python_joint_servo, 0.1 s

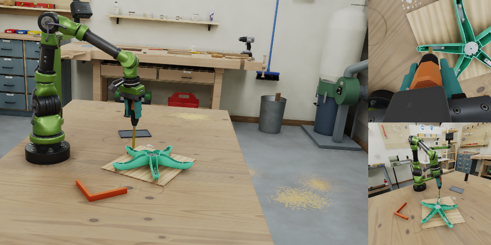R joints 46 0 49 118 -10 67 -76, 332 49 190, 8 13 -99, 83 -55 0, 36. Camera 527 -1404 626, 1 95 -30, 100 2 7
arm.servo_j([0.796, 0.000, 0.859, 2.057, -0.166, 1.171, -1.320])
arm.gripper.move(0.036)

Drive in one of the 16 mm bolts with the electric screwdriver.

arm.servo_j([0.795, 0.003, 0.857, 2.069, -0.161, 1.153, -1.316])
arm.gripper.move(0.026)
